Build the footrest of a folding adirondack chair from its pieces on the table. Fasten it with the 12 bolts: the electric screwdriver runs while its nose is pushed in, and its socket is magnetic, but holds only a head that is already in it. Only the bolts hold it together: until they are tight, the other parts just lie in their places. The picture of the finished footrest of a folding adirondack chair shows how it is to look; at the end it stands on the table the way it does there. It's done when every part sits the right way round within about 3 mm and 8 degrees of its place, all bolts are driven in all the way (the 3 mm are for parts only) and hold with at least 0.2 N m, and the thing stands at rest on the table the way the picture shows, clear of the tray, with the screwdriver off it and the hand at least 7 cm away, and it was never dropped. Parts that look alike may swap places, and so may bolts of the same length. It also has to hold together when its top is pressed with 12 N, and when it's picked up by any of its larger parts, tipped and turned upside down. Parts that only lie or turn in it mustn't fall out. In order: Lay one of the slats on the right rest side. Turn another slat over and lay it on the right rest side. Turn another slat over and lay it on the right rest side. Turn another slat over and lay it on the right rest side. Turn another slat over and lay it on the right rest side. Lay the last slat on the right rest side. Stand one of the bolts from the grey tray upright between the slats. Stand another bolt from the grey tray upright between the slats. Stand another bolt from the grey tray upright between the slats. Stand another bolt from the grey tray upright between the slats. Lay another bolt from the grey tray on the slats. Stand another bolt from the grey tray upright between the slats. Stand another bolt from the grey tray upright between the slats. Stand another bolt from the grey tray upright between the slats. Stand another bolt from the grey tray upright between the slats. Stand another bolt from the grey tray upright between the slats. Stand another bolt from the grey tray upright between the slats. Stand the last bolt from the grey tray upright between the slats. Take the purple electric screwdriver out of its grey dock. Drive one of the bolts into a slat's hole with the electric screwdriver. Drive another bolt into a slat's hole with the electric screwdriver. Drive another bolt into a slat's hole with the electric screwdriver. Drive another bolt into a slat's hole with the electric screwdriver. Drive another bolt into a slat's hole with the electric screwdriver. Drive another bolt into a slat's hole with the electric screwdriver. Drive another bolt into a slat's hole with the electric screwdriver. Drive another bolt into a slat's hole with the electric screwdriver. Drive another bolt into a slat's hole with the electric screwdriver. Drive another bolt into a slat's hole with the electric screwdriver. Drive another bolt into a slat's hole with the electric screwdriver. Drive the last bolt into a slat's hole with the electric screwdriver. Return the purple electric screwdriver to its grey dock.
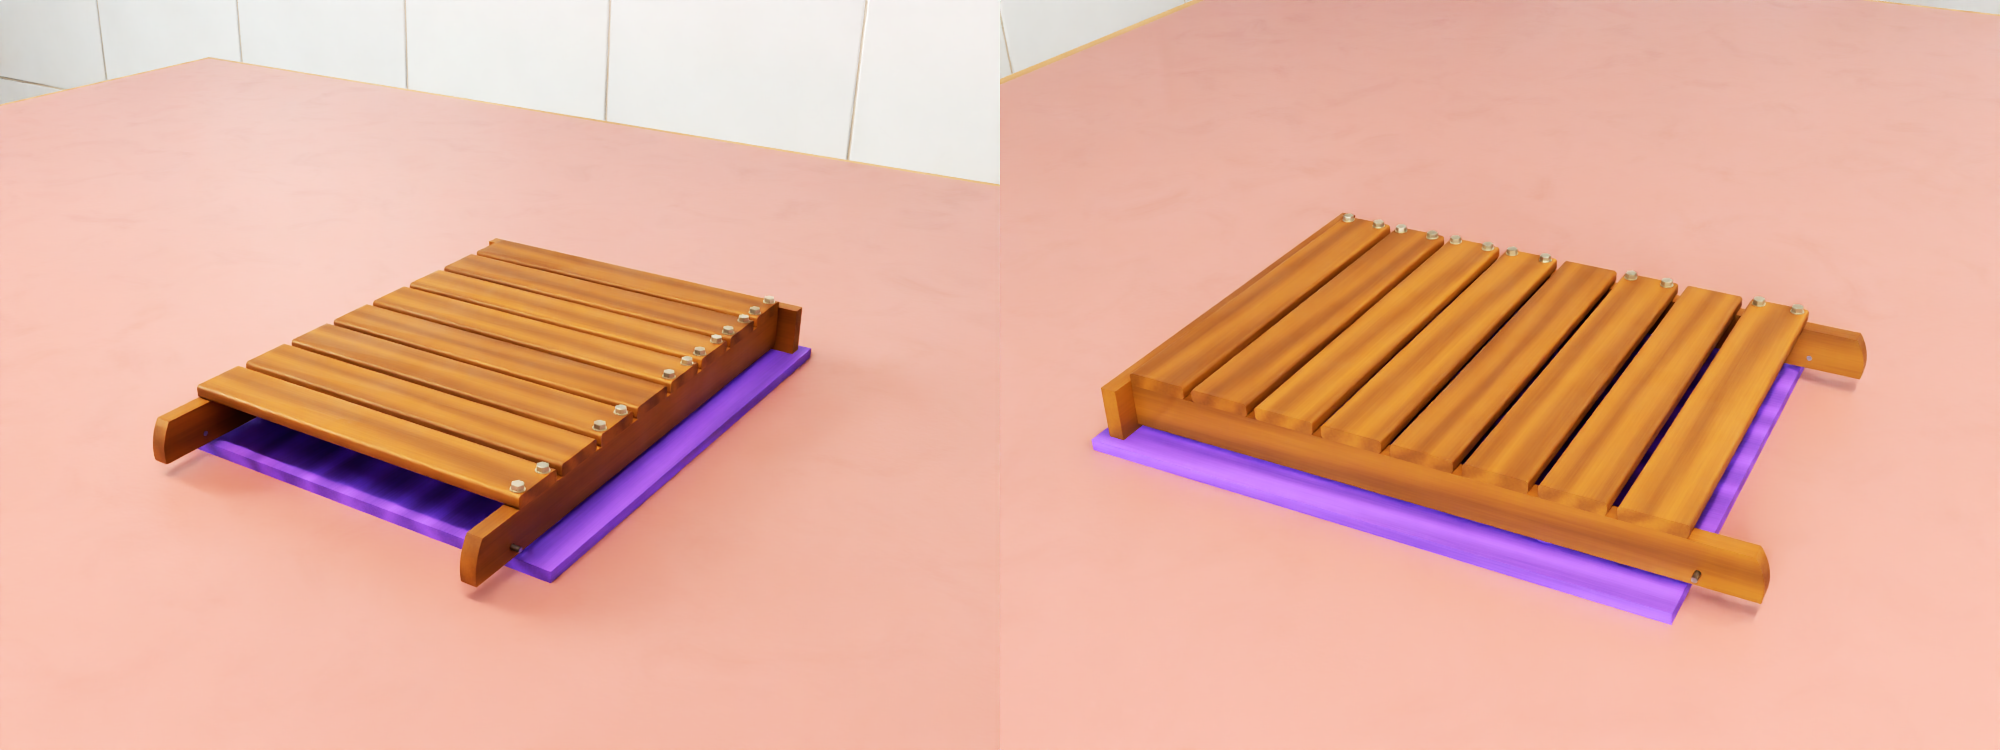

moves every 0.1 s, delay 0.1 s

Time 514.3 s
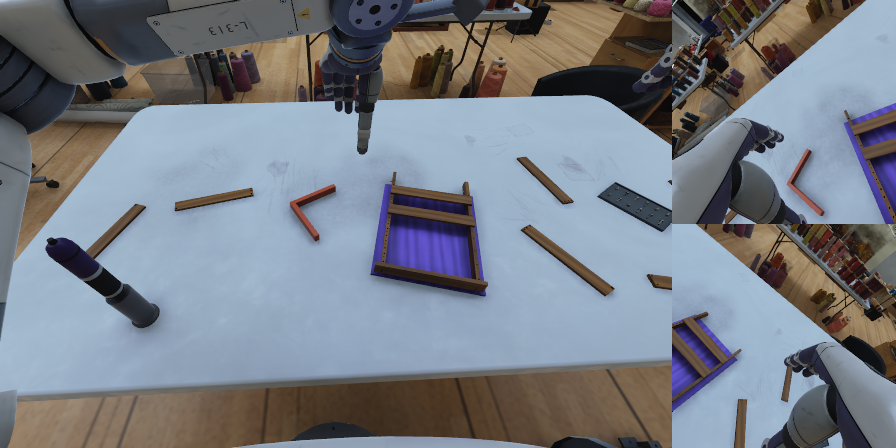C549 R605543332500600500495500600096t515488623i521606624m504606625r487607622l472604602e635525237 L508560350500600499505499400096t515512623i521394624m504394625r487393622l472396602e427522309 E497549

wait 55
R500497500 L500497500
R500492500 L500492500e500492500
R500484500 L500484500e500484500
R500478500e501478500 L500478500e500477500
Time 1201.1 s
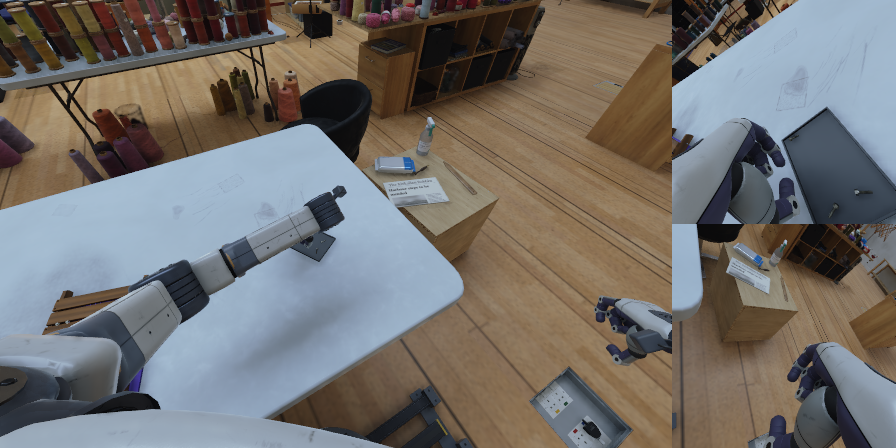C549 R628641297500600500521500598027t516518607i516576607m506544575r490540566l479539559e619601191 L472662369501600500587499450006t518468607i518438608m506456574r490460566l478461559e428614304 E512549

L500500500500499500500
hold
hold
hold
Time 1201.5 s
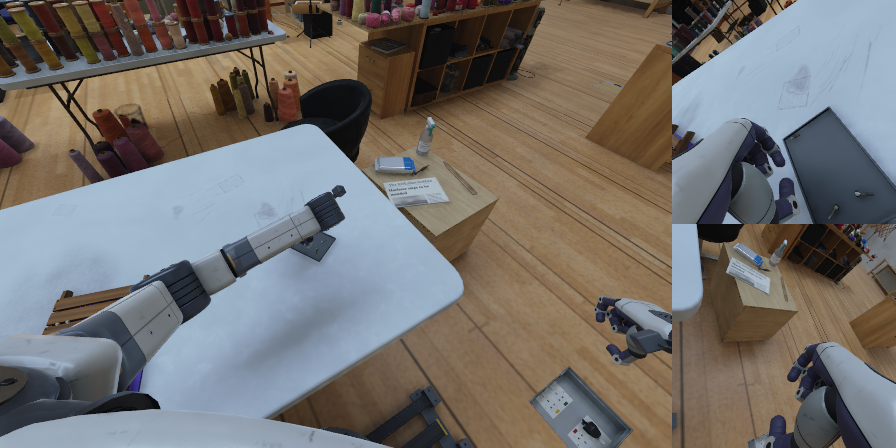C549 R628641297500600500521500598027t516518607i516576607m506544575r490540566l479539559e619601191 L472662369500600500587499451006t518468607i518438608m506456574r490460566l478461559e429614304 E512549

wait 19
L501500501500503500500
L504501502500507500500
L507502503500513500500
L510503505500519500500t500501500
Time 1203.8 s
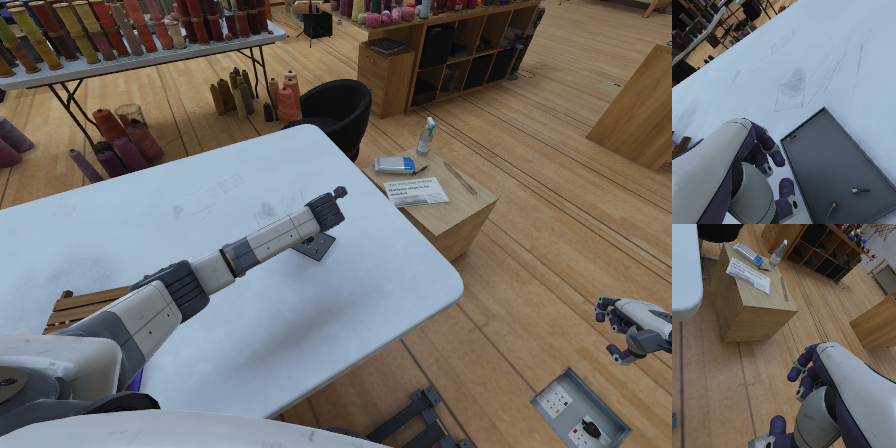C549 R628641297500600500521500598027t516518607i516576607m506544575r490540566l479539559e619601191 L473663369501600500584499446006t518468607i518438608m506456574r490460566l478461559e428614304 E512549

L511504506501523501500
L512504506501525500500i500499500
L513504505501525500500e487494502
L512504506501524500500
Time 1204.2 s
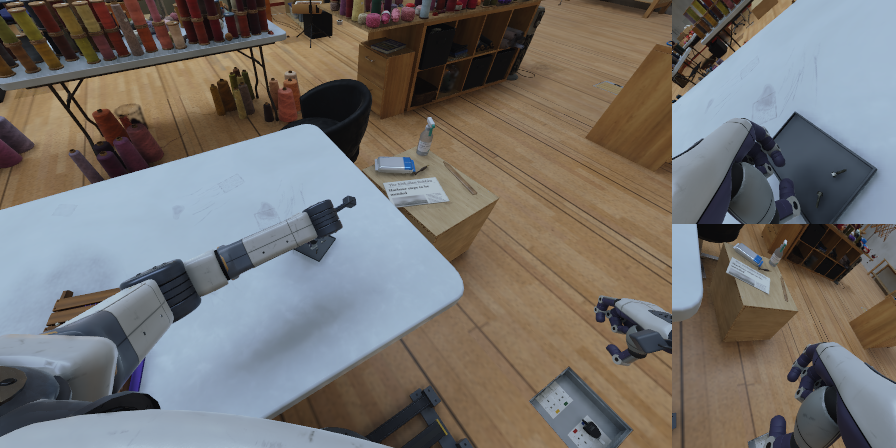C549 R628641297500600500521500598027t516518607i516576607m506544575r490540566l479539559e619601191 L478664372500600500560501420007t518468607i518437608m506456574r490460566l478461559e424612304 E512549

L513504506501524500500
L512505506501524500500
L512505505501524500500
L511504506501525500500
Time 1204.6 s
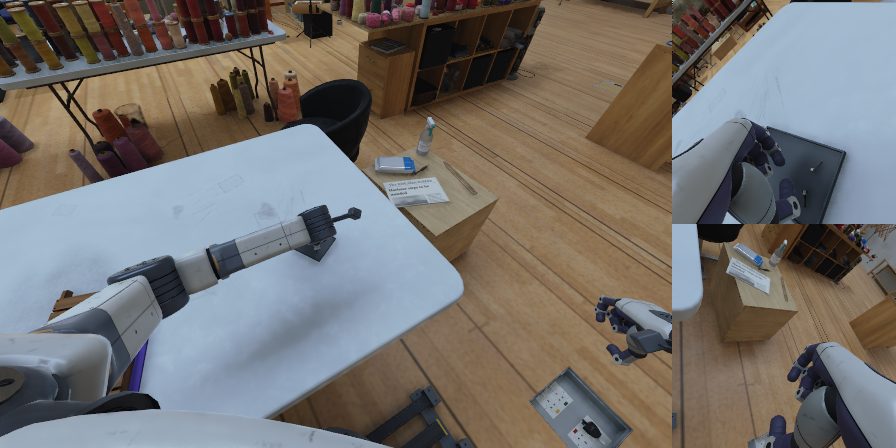C549 R628640297500600500521500598027t516518607i516576607m506544575r490540566l479539559e619601191 L483666374500600502531502405007t518468607i518437608m506456574r490460566l478461559e420610305 E512549

L512504506501524500500
L512504505501524500500t500501500e491491504
L510504504500520500500
L508503504500517500500
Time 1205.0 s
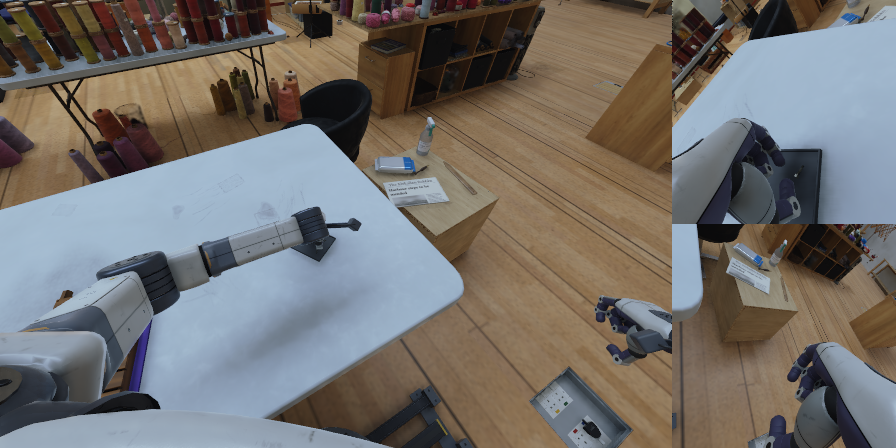C549 R628640297500600500521500598027t516518607i516576607m506544575r490540566l479539559e619601191 L487668376500600503500503400007t518469607i518437608m506456574r490460566l478461559e417607306 E512549

L506505503500511499500
L503507502500507499500
L501509500
L501511500
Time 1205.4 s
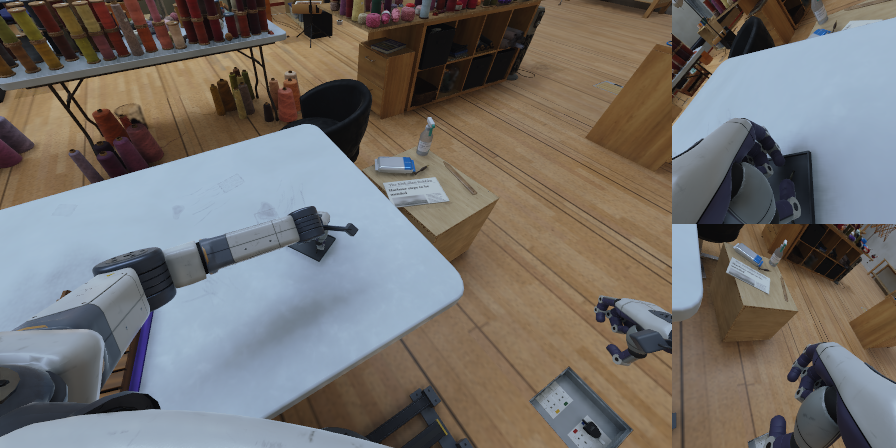C549 R628640297500600500521500598027t516518607i516576607m506544575r490540566l479539559e619601191 L489670377501600503488503401008t518469607i518437608m506456574r490460566l478461559e417606306 E512549

L501509499
L500506500t500498500i500502500
L500504500t500498499
L500504501t500496498i500504498m500500498r500500498l500500498
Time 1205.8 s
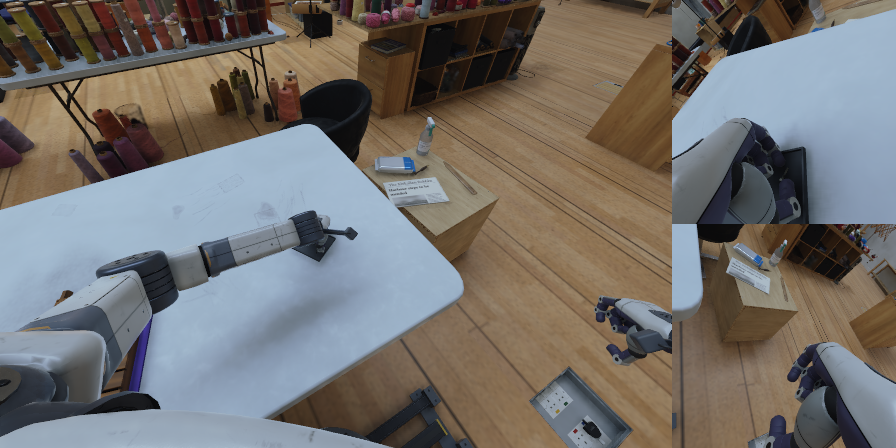C549 R628640297500600500521500598027t516518607i516576607m506544575r490540566l479539559e619601191 L489673377501600503488503401006t518468606i518438608m506456574r490460566l478461559e417608306 E512549

Lt501494498i501505498m500500497r500500497l501500497
L500504500t500495498i501505498m500500497r500500497
Lt500496499m500500497r500500497l501499497
L500500500500500500500i500503499m500500497r500500497
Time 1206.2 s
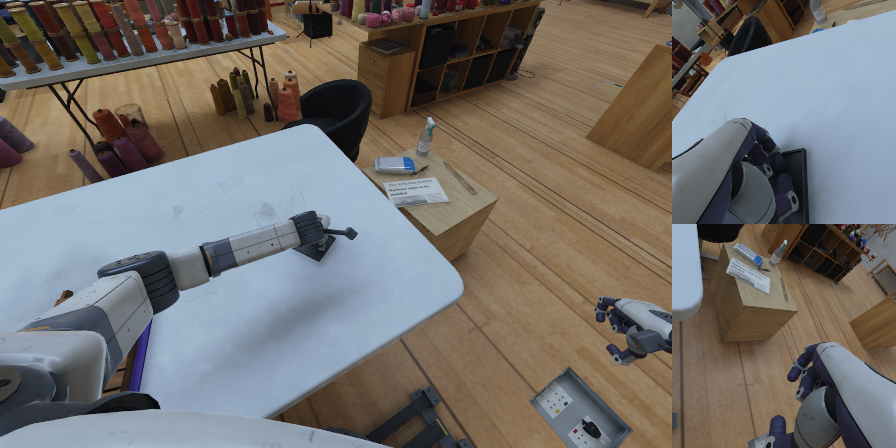C549 R628640297500600500521500598027t516518607i516576607m506544575r490540566l479539559e619601191 L489673378501600503489503401000t518462604i519442606m507456571r490460562l479460556e418608306 E512549

Lt500498500i500503500m500500497r500500497l500500498
Li500503500m500500497r500500497l500500498
Lt500498500i500503500m500500497l500500498
Lt500497499i500503499m500500497r500499497l500499498
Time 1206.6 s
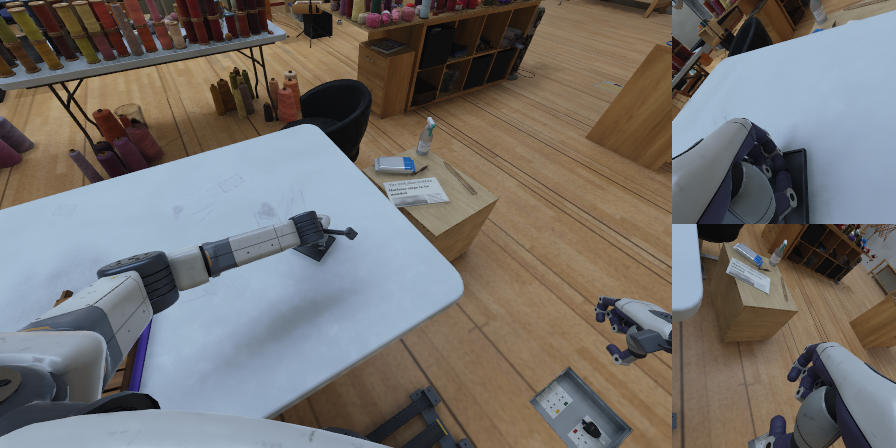C549 R628640297500600500521500598027t516518607i516576607m506544575r490540566l479539559e619601191 L489673378501600503489503401000t518461604i519445605m507456567r490460559l479460554e418608306 E512549

Lt500497499i500503500m500500497l500499498
Lt500497499
Lt500497499i500503500m500499498r499499499l500499499
Lt500498500i500502500
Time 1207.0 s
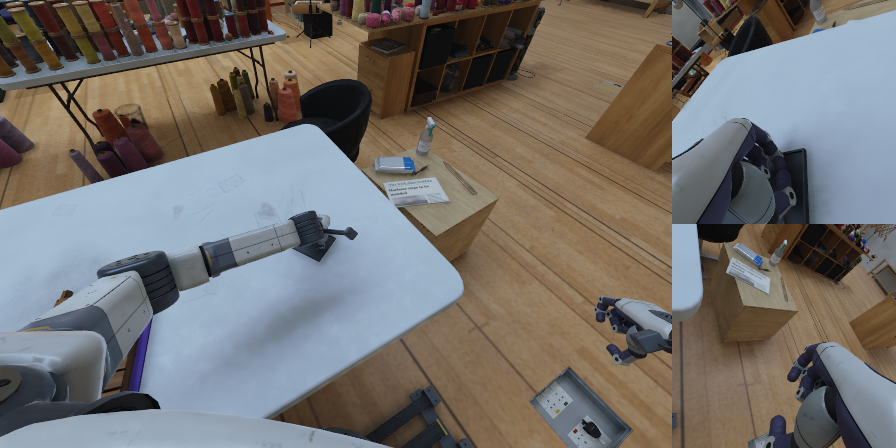C549 R628640297500600500521500598027t516518607i516576607m506544575r490540566l479539559e619601191 L489673378501600503489503401000t518459604i519447606m507456564r490459557l479459551e418608306 E512549

L500503499i500501500m500499501r500499500l500500501
L500505498499500500500m500500502r500500502
L500506498m500500503l501501502
L500505498t500497499i500502500
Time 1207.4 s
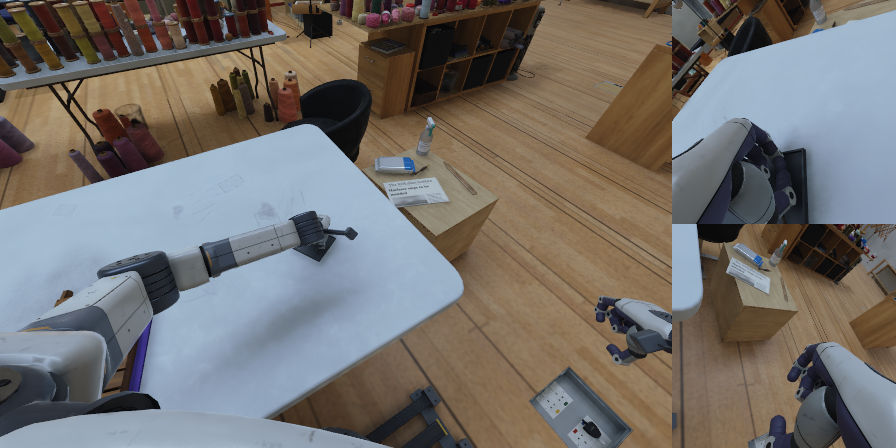C549 R628640297500600500521500598027t516518607i516576607m506544575r490540566l479539559e619601191 L489673378501600503489503401000t518459605i519447605m507455564r490458558l478459552e418608306 E512549

L500503499m499500500r500499500
L500501499t500496498i500503500m500500499r500499499l500499499
L499498499m500500498r500499498
L499495500l500499498
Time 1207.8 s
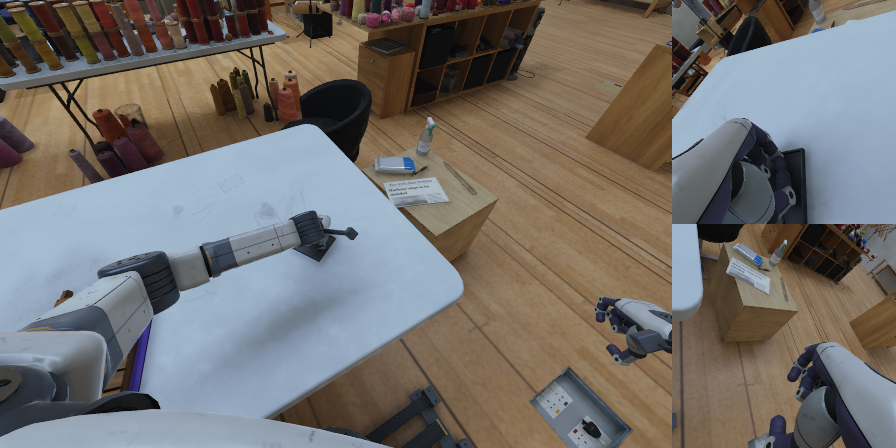C549 R628640297500600500521500598027t516518607i516576607m506544575r490540566l479539559e619601191 L490673377501600503488503401000t518459605i519447606m506455565r490458558l479459553e418608306 E512549

L499493500m500500498
L500493501t501496498i501503499r500500499l500500499
L500503500
hold
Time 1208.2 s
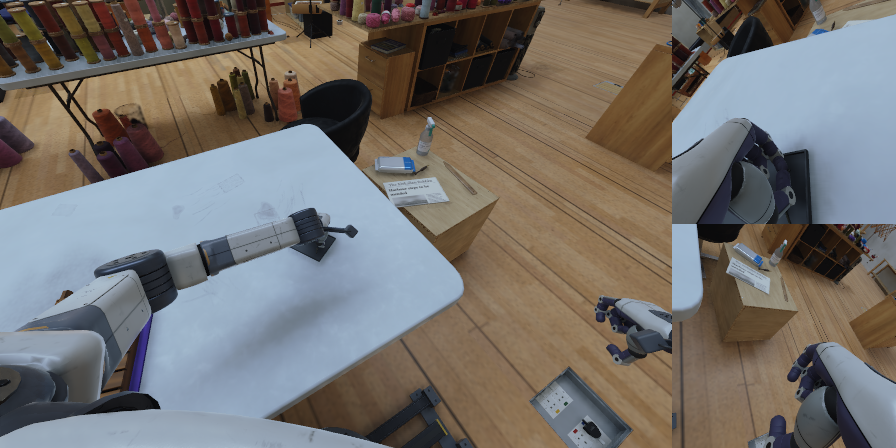C549 R628640297500600500521500598027t516518607i516576607m506544575r490540566l479539559e619601191 L489671377501600503489503401000t518459605i520448606m507455563r490457556l478458551e417607306 E512549

Li500504499r500499499
Lt500495498
hold
Li501504498
